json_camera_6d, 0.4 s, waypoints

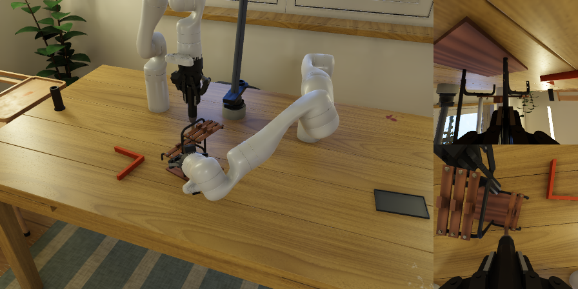R -81 -155 1234, 1 83 56, -89 -25 38, 30. L -104 41 1212, -29 -14 95, -95 19 -27, 6. Camera 814, -1 -82 -57
{"right": {"position": [-0.081, -0.155, 1.234], "rotation": [-0.451, 0.506, -0.736, -0.892, -0.250, 0.375], "gripper": 0.030}, "left": {"position": [-0.104, 0.041, 1.212], "rotation": [0.138, 0.973, 0.187, -0.946, 0.185, -0.266], "gripper": 0.006}}

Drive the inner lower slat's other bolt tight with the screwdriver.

{"right": {"position": [-0.081, -0.149, 1.238], "rotation": [-0.451, 0.503, -0.738, -0.893, -0.247, 0.377], "gripper": 0.020}, "left": {"position": [-0.103, 0.047, 1.217], "rotation": [0.142, 0.974, 0.178, -0.946, 0.186, -0.267], "gripper": 0.000}}
